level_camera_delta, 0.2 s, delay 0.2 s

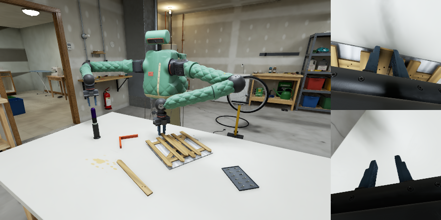R -612 367 1295, 0 100 -1, 86 0 51, 38. L -27 501 1025, 0 100 1, 87 -1 49, 26. Base. Camera 539, 0 31 95, 100 0 0

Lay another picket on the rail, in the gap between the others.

R500500500500500500500 L499505499500500500490 B500500500
